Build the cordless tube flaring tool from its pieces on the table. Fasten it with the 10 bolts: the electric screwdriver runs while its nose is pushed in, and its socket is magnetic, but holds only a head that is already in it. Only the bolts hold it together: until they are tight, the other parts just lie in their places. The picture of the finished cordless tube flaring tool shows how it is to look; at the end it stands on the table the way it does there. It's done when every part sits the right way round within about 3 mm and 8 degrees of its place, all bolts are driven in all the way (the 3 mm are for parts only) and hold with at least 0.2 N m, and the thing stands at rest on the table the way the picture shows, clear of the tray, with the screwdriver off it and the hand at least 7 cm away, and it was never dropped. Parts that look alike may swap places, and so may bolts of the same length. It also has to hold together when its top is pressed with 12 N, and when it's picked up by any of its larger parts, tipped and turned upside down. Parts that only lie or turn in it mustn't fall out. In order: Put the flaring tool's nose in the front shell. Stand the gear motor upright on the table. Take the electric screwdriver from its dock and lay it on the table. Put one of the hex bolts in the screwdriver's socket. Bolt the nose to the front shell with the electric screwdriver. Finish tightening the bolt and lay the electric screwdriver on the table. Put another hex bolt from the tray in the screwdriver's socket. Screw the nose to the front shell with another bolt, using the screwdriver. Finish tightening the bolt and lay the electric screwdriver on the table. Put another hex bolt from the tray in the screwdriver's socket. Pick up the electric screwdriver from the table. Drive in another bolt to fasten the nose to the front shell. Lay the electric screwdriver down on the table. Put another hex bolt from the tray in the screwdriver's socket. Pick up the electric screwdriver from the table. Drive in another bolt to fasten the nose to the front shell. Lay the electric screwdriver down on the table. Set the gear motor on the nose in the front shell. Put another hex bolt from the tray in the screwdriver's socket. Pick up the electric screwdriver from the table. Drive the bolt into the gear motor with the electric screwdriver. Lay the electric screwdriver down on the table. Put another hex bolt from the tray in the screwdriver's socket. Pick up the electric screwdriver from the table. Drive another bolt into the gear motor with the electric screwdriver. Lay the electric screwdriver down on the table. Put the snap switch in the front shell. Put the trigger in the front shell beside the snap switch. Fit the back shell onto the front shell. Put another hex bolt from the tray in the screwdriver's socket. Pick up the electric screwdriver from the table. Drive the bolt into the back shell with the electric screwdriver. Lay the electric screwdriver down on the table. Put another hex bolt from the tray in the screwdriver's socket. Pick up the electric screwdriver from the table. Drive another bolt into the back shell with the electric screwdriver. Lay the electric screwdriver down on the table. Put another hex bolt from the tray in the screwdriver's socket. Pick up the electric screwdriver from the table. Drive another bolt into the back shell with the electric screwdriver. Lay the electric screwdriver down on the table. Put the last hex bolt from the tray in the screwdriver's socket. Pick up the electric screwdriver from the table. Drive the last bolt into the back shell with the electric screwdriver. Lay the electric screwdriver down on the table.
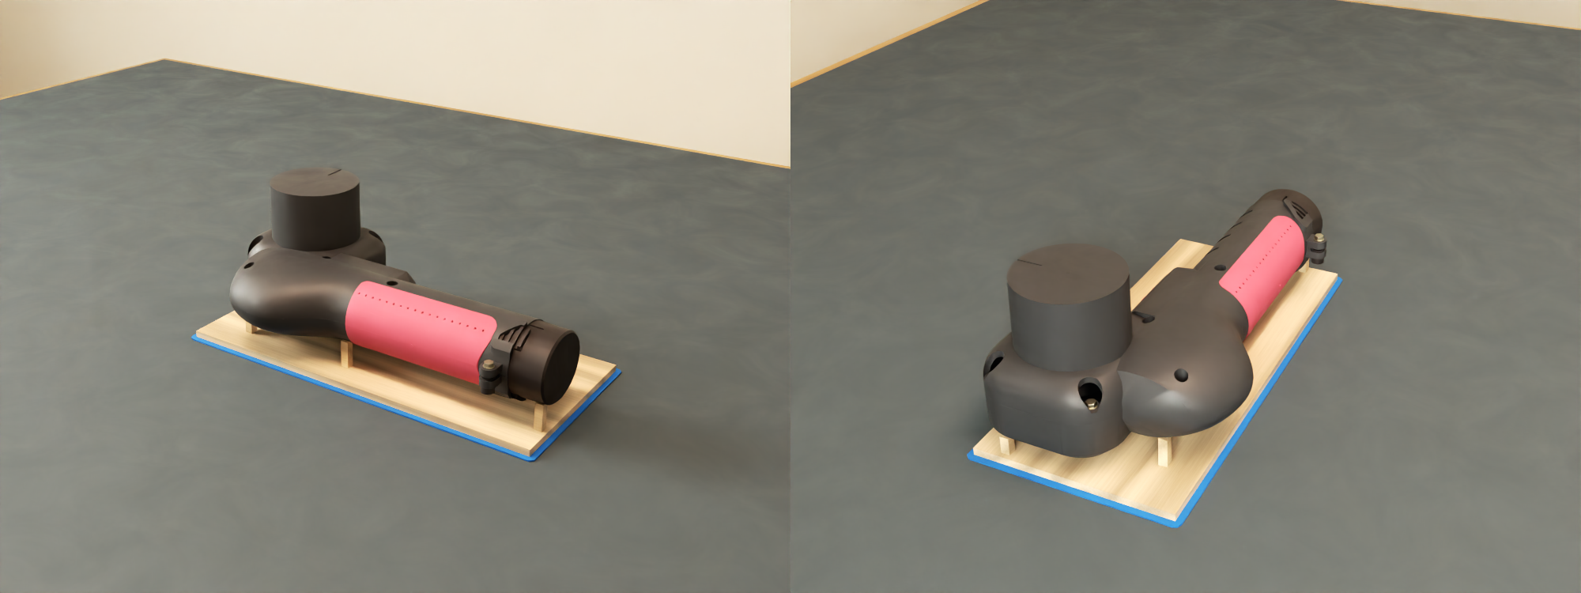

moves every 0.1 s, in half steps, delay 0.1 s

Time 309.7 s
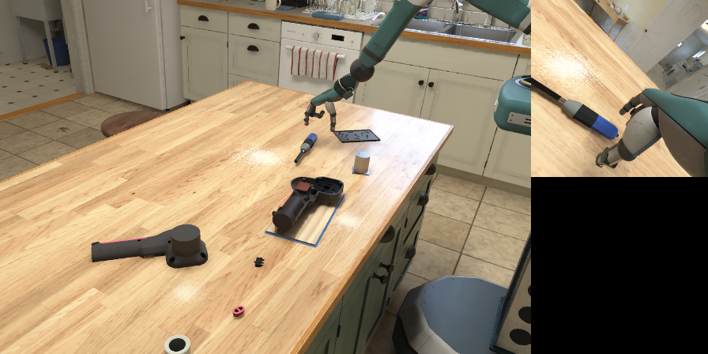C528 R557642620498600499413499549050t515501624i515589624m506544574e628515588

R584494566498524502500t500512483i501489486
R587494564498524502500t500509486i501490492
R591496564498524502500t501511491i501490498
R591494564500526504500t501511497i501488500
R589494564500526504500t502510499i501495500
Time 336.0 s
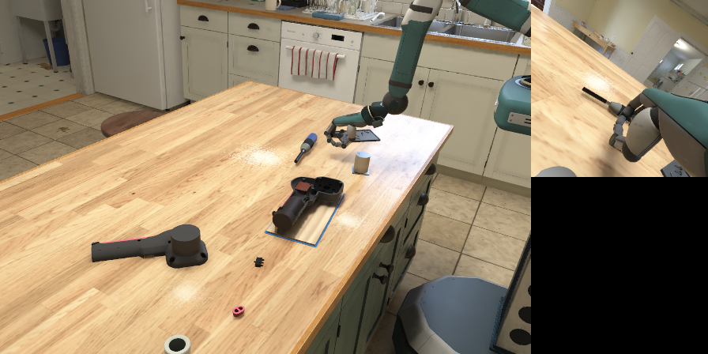C528 R561650588470595496414475545000t518539606i519552607m507545563e619521576

R424496433503484516500
R424496433503484516500
R425500437503486516500
R428522451501490512500
R434546470499494506500
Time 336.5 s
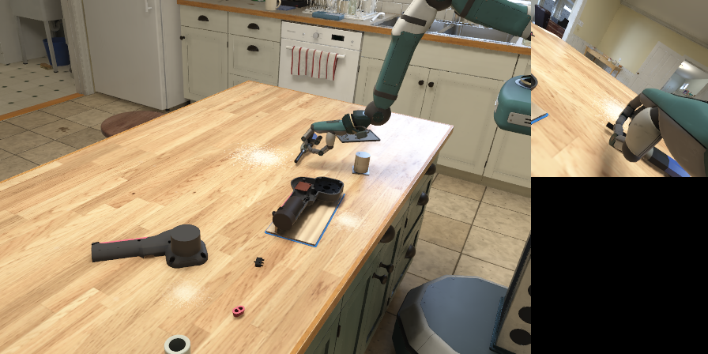C528 R538649570457590493413461531000t518539606i519552607m507545563e612531564

R451548492
R469534509500500502500
R489518515500502502500
R499508514
hold
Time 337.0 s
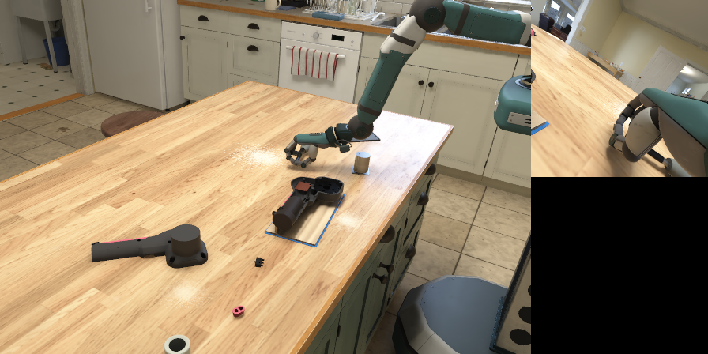C528 R529658570456589493414459530000t518539606i519552607m507545563e610541564

R502500504500500500500
hold
hold
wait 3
R502500504500500500500
R503500508500502500500
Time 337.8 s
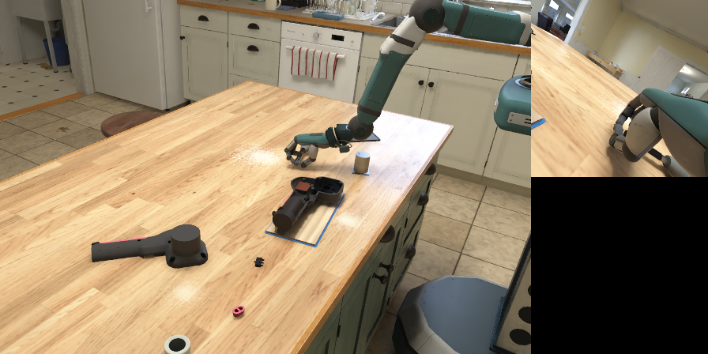C528 R529658571455589493414459530000t518539606i519552607m507545563e610542565

R501500508500502502500i501495497
R502498504502500504500
R502500500
R504500498502500504500t500504498
R504500500501500506500
